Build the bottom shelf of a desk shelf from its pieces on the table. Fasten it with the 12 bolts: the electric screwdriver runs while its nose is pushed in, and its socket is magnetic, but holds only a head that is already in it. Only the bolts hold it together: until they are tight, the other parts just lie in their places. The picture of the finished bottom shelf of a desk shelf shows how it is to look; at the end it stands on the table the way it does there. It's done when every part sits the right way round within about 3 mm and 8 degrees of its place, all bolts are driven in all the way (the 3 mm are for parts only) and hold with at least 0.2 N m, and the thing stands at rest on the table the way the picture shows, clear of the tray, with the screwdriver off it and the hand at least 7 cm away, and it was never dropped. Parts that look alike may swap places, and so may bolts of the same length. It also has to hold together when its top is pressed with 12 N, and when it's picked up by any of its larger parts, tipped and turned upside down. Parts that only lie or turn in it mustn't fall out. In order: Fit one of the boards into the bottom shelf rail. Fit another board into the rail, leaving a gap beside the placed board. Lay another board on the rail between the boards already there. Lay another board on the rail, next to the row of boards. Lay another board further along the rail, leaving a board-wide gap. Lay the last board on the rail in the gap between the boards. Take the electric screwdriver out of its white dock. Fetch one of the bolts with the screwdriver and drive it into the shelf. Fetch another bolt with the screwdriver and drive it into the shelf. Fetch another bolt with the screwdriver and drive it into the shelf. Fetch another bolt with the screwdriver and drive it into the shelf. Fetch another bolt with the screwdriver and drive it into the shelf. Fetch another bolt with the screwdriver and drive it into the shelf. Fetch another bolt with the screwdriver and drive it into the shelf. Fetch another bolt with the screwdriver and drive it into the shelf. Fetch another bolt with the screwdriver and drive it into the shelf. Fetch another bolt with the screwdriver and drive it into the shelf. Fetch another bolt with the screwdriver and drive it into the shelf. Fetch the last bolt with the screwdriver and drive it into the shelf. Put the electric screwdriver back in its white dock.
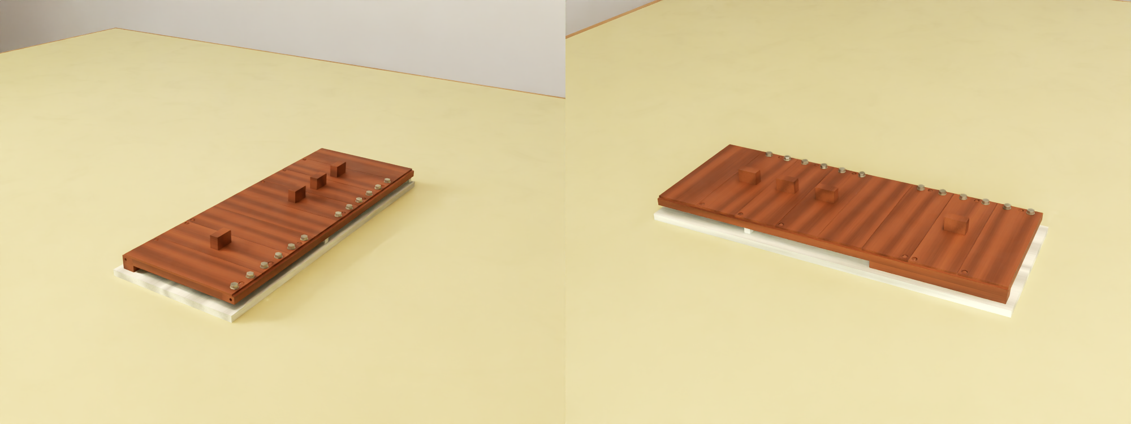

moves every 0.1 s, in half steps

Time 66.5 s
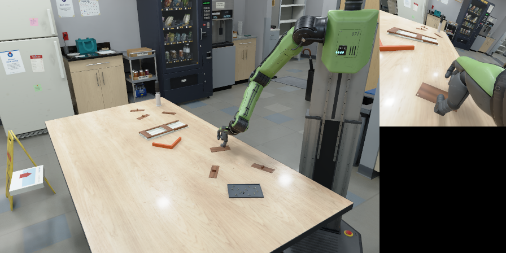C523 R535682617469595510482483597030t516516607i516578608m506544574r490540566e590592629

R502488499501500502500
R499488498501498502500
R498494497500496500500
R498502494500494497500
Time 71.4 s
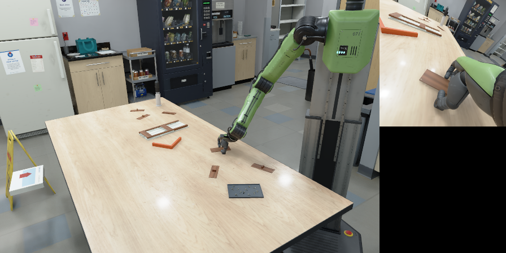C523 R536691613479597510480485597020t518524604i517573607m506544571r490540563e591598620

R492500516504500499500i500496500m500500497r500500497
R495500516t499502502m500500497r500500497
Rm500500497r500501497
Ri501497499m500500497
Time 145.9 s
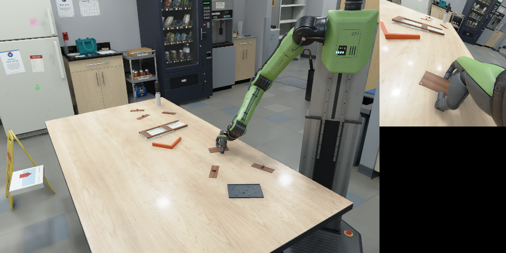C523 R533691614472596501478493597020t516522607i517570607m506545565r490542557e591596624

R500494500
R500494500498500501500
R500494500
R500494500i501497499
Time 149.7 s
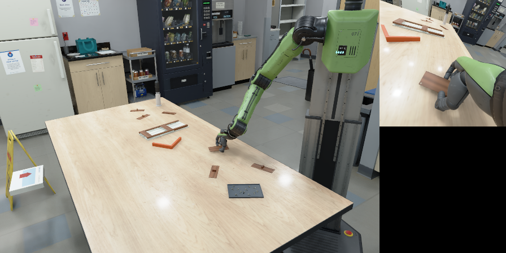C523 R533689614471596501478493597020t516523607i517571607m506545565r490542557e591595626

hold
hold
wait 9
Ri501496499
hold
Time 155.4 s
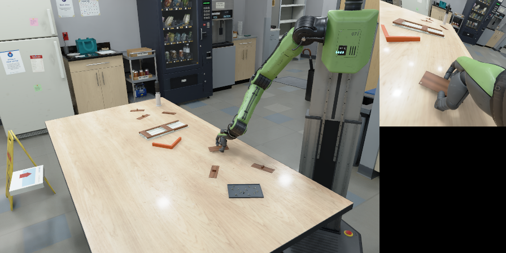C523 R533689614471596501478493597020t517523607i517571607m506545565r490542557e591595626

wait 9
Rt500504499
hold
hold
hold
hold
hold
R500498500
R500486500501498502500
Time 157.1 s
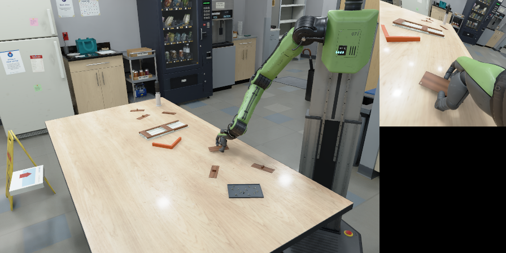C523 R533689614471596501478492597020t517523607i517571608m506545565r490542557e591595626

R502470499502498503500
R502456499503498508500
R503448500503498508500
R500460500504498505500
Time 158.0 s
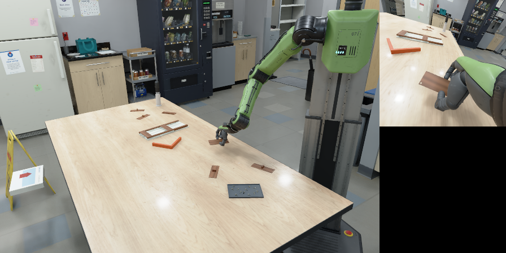C523 R533679614466594503476489596020t517523607i517571608m506545565r490542557e589589632

hold
R500496500
R500484500e500484500
R500466500e500466500
R500452500e500450500
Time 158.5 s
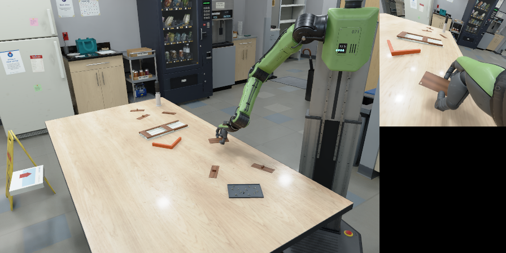C523 R533675614466594503476488596020t517523607i517571608m506545565r490542557e589586632

R500446500e500446500
R500448500e500448500
R500458500e502456499
R500474500
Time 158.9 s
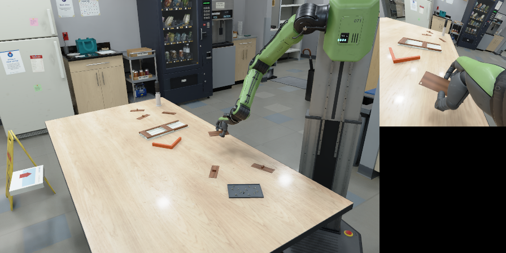C523 R533665614466594503476488596020t517523607i517571608m506545565r490542557e589575632

hold
hold
hold
hold
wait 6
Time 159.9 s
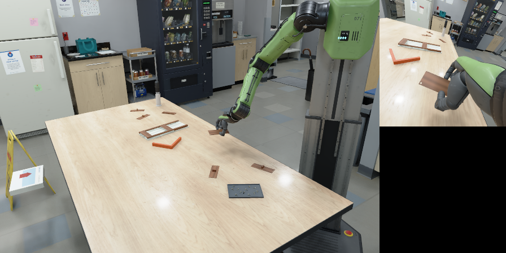C523 R533664614466594503476488596020t517523607i517571608m506545565r490542557e589574632

R500500500499498498500
R501504494498492494500
R500510487498486491500
R498518478496478488500
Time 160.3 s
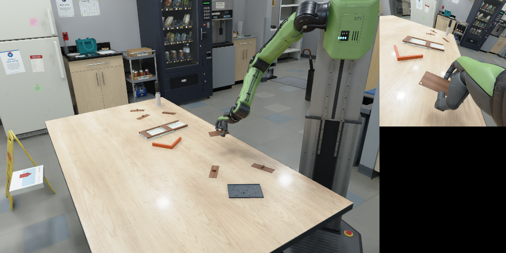C523 R533665612469595501470490595020t516523607i517571608m506545565r490542557e589574633

R499522473493472485500
R499522470495466484500
R501520472495466484500
R502520470495466486500
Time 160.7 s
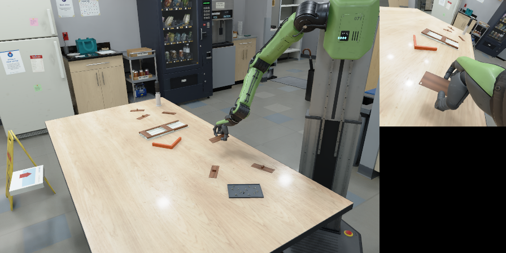C523 R533670605481598490446498584020t517523607i517571608m506545565r490542557e589574633

R504518472493466488500
R502516470494464489500
R504516469494464489500
R504516466495464491500
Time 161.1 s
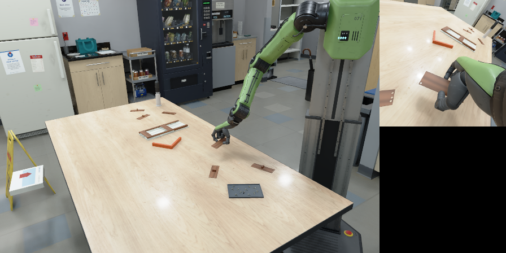C523 R535674599493598483427507568020t517523607i517571608m506545565r490542557e590574633

R505514468495464491500t500504499
R505512471495464494500
R505510471494464495500
R506510472495464496500
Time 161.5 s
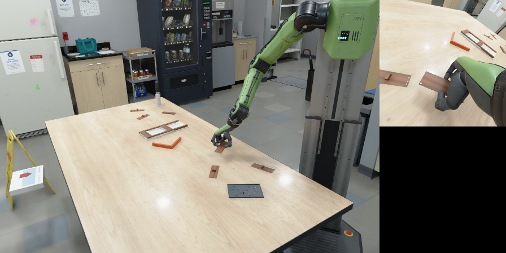C523 R536676592502598479412512546020t516523607i517571608m506545565r490542557e590575633

R508510471495462496500
R508508468494462499500
R508506468494464499500
R509506470494464502500
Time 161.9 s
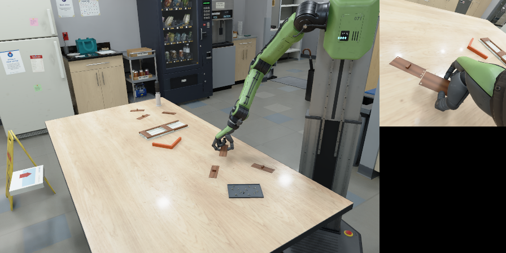C523 R538678586509597477403514520020t516523607i517571608m506545565r490542557e591576632

R512504470494464502500
R511504469494464505500
R509502470494464505500
R511502471493464508500
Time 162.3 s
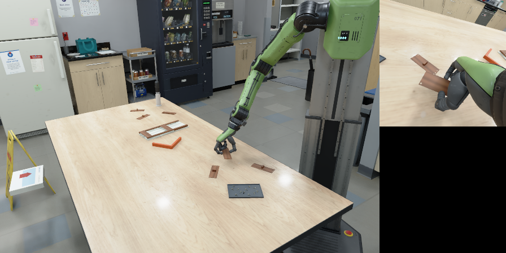C523 R540679580512596476401511493020t516523607i517571608m506545565r490542557e592577632

R512500470493464508500
R512498470493464511500
R512498470493466511500
R514498472491466512500
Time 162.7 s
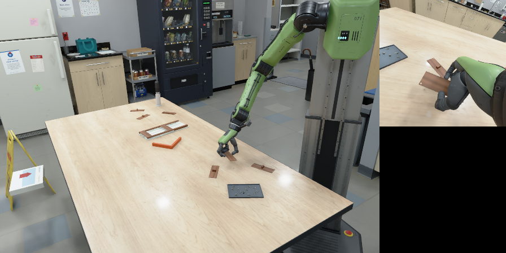C523 R543679573511596474406502467020t516523607i517571608m506545565r490542557e593578631

R515498473493468513500
R511498479493474513500
R508496481493480511500
R505498491
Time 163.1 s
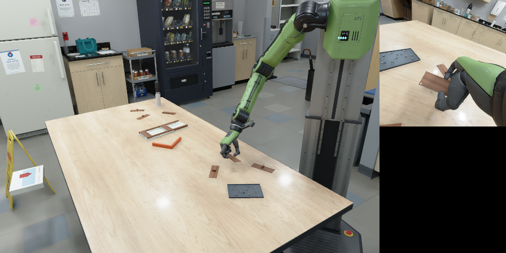C523 R545678569509595472413493451020t516523607i517571608m506545565r490542557e594579630

hold
R502500499500500500500
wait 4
B500500503
R502498493500498503500 B500500510
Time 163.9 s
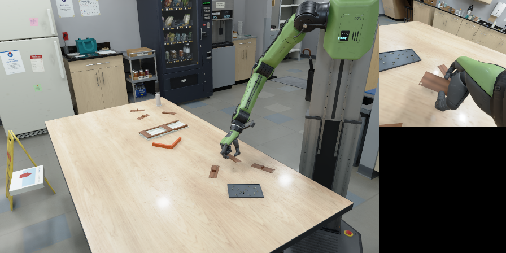C523 R545678568509595471413493451020t516523607i517571608m506545565r490542557e594580629

R504498482500496503500 B500500520
R507498469500496503500 B500500530
R510498464501496504500 B500500540
R512496463499494506500 B500500549
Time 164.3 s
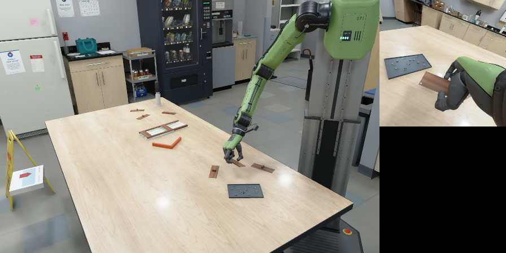C523 R548678553509596472419491441020t516523607i517571608m506545565r490542557e592581621

R515496463499494506500 B500500557
R515498468498496504500 B500500564
R516498472500496503500 B500500571
R514498476500496503500 B500500575
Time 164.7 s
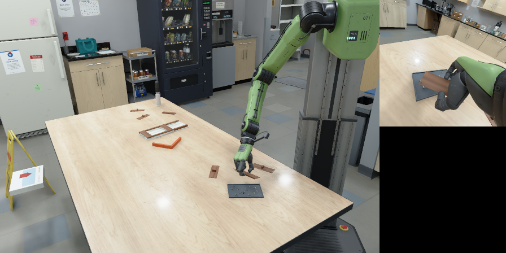C523 R558678525513596474434488425020t516523607i517571608m506545565r490542557e588584604

R514498479500496503500 B500500579
R513500485500496503500 B500500582
R511500489 B500500584
R509500493 B500500584
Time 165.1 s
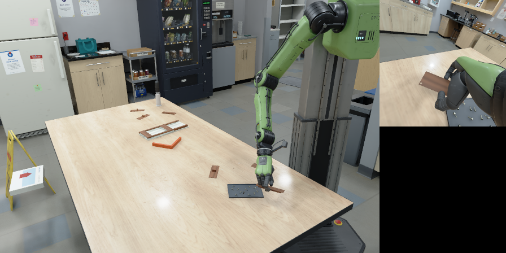C523 R578678497517596477456487411020t516523607i517571608m506545565r490542557e587585583

R505498496 B500500583
R500498500 B500500580
R495500504 B500500577
R491500507 B500500572
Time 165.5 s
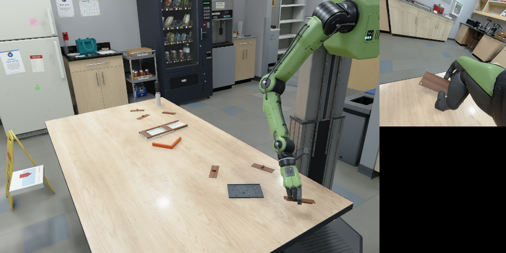C523 R600677478522596482478487403020t516523607i517571608m506545565r490542557e589585563

R486500508502502499500 B500500567
R482500509502504499500 B500500560
R477500510502504499500 B500500551
R471500512502504499500 B500500543
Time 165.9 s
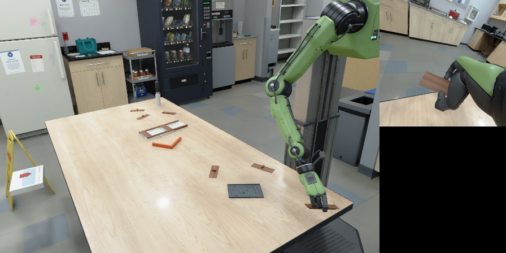C523 R616677468525596487494488401020t516523607i517571608m506545565r490542557e591584549

R469502512503504498500 B500500534
R466502511502506496500 B500500524
R464502513503506498500 B500500514
R463502514504506499500 B499500505
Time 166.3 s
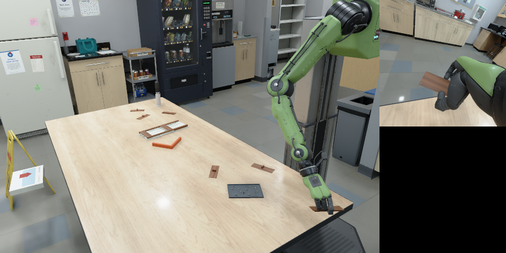C523 R618678466528596490498491400020t516523607i517571608m506545565r490542557e590581543

R466502511503506498500 B495500500
R473502508 B489500499
R483500508502504499500 B481500499
R492498506500502500500 B474500499
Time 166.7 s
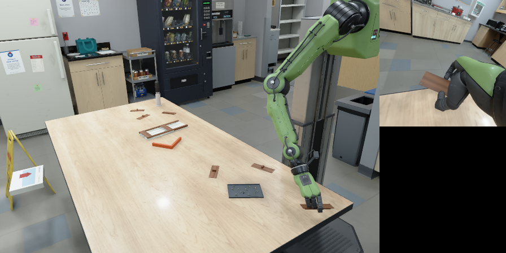C523 R610678471529595492495493400020t516523607i517571608m506545565r490542557e586580547

B467500499
B461500499
B454500500
B449500500
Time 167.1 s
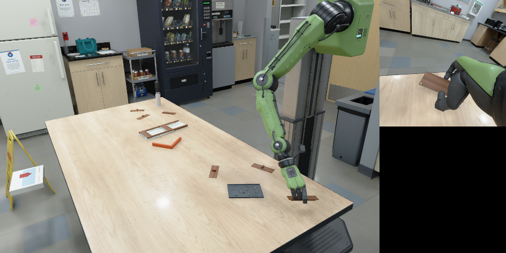C523 R601678485528596492494493400020t516523607i517571608m506545565r490542557e577579560

R501500502 B444500500
B440500499
R498500501 B436500499
B432500499
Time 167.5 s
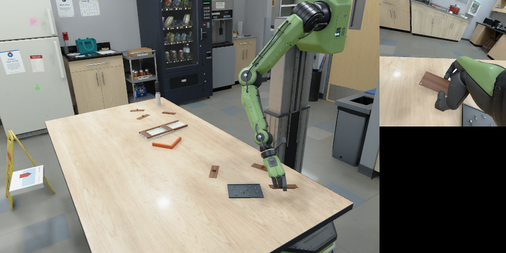C523 R588678507528595492494493400020t516523607i517571608m506545565r490542557e564580581

R500498500 B429500500
B426500500
B425500499
R500500503 B425500499
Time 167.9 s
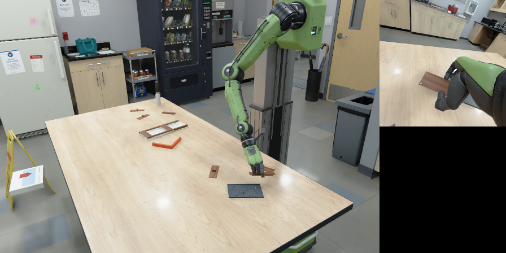C523 R571678533529595491494493400020t516523607i517571608m506545565r490542557e548580607

B425500499
B426500500
B427500499
B429500499
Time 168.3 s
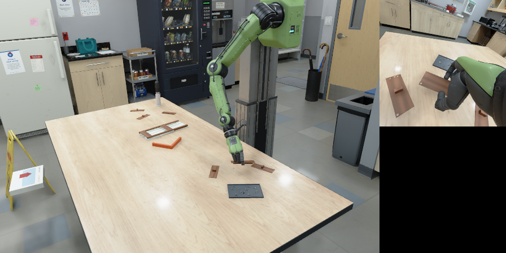C523 R555678559529595491494493400020t516523607i517571608m506545565r490542557e531580634

B431500499
B435500500
B438500500
R502500499 B444500500
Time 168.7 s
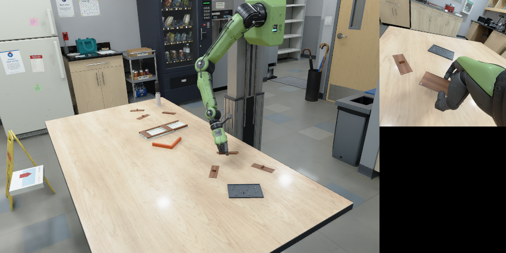C523 R540678583529595491494493400020t516523607i517571608m506545565r490542557e516580658

B448500499
Rt500504498 B454500499
B460500500
B466500500
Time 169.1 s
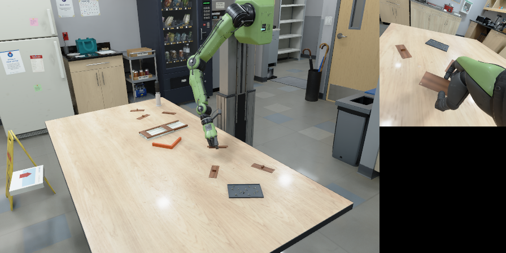C523 R529678600529595491494493400020t516523606i517571608m506545565r490542557e506580675

B472500500
B480500500
B487500500
hold
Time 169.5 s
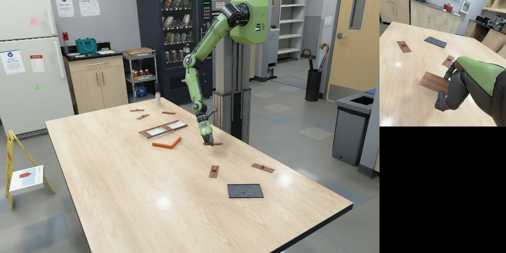C523 R524678608529595491494493400020t516523606i517571608m506545565r490542557e501580683

R500500497 B498500496
R494500502501502502500 B500500487
R479502509503504500500 B500500476
R467502516503506498500 B501500464
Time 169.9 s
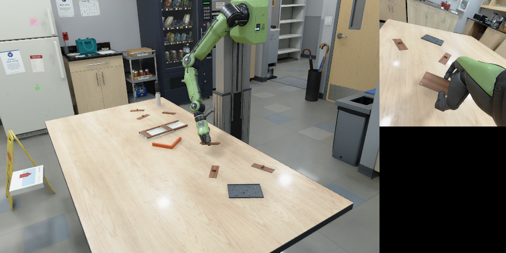C523 R519679611528596491489494401020t516523606i517571608m506545565r490542557e499579686

R462504519503508498500 B500500454
R460506521503508498500 B500500445
R465504520503508498500 B500500437
R472504519504506499500 B500500431
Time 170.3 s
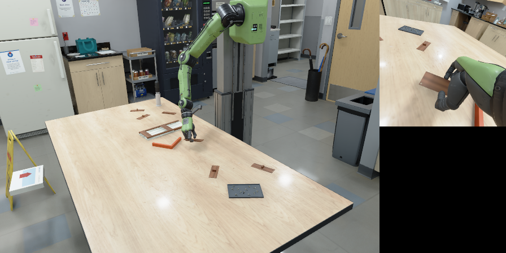C523 R495679627528595488469497405020t516523606i517571608m506545565r490542557e492577700

R479504519503506500500 B500500425
R481504518502504499500 B500500421
R484502515502504499500 B500500419
R490502510 B500500418
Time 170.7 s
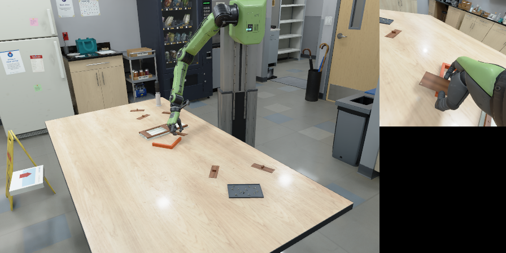C523 R473680654525595483445500416020t516523606i517571608m506545565r490542557e489576722

R496500505500502500500 B500500419
R500500500 B500500421
R502498496 B500500426
R504498489498498501500 B500500431
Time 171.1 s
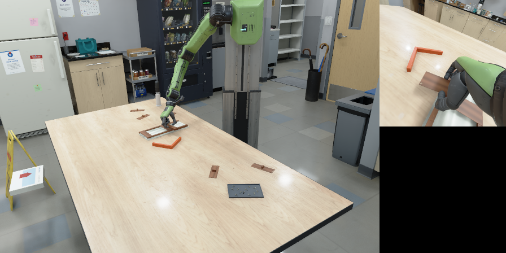C523 R461680682521595478427500431020t516523606i517571608m506545565r490542557e492576744

R508498484498496504500 B500500438
R510498477 B500500445
R512496473498496504500 B500500455
R513494467498494504500 B500500465
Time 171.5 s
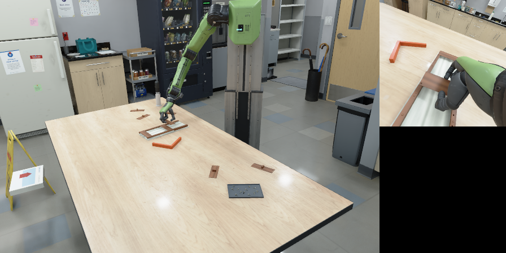C523 R458680697517595475419498441020t516523606i517571608m506545565r490542557e498577757

R513494465498494504500 B500500476
R514494459498494504500i501496498 B500500487
R514496459499494506500
R512496463499494506500t501504499
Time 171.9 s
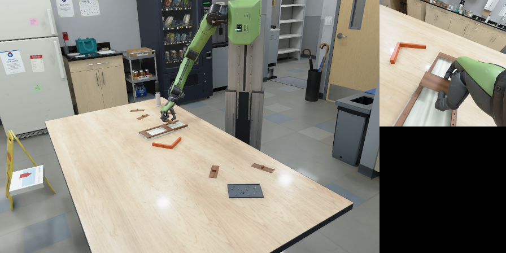C523 R459679696513595473419495442020t516523606i517571607m506545565r490542557e501578760

R509498475498494504500i500497499
R506498485
hold
hold
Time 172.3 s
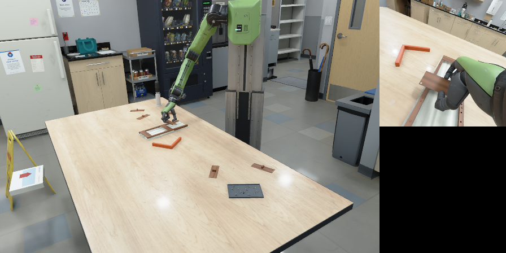C523 R460678692512595473420493440020t516523607i517571607m506545565r490542557e502580759

hold
hold
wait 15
Ri500497500
hold
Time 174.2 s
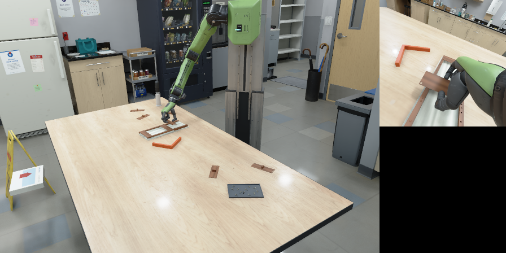C523 R460678692512595473420493440020t516523607i517571607m506545565r490542557e502580759

hold
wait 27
Rt500504499
hold
hold
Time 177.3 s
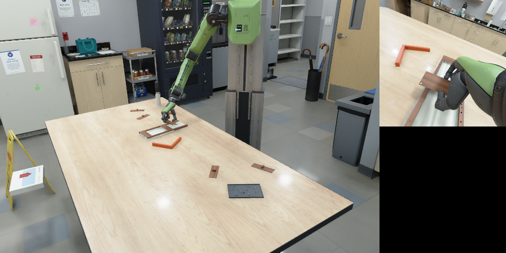C523 R460678692512595473420493440020t516523607i517571608m506545565r490542557e502580759

hold
R496502501
R477514503502504503500
R461524502505508506500
R471528502
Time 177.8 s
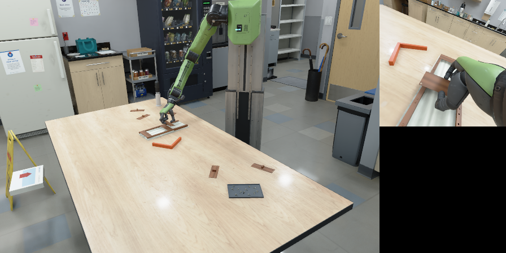C523 R457680693510596473419492441020t516523607i517571608m506545565r490542557e501581755

R490526500502502503500
R500520500
R500514497
hold
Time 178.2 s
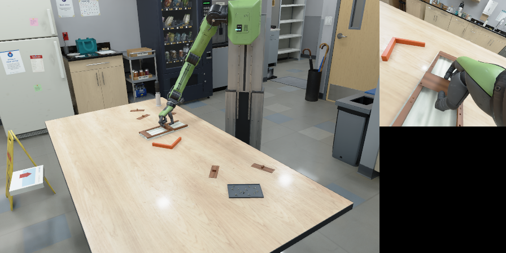C523 R455685693508596474418491443020t516523607i517571608m506545565r490542557e503585751

hold
R498500501500500500500
hold
hold
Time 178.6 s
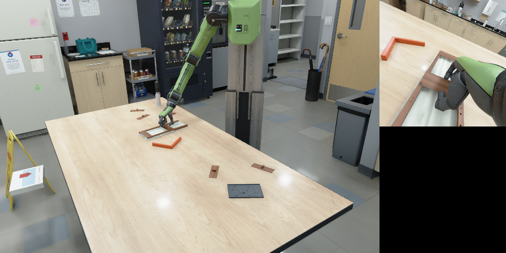C523 R455686693507596474418491443020t516523607i517571608m506545565r490542557e503585751

hold
hold
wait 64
R500498500
R500486500
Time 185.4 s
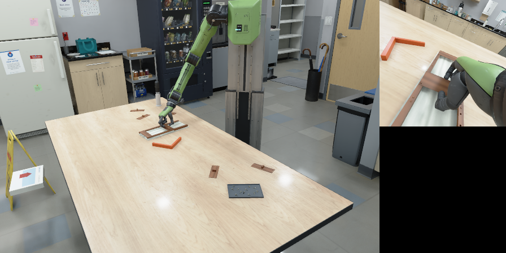C523 R455686693507596474418491443020t516523607i517571608m506545565r490542557e503585751

R500470500502500499500
R498456501500498497500
R500450503502498496500
R505468519502502493500
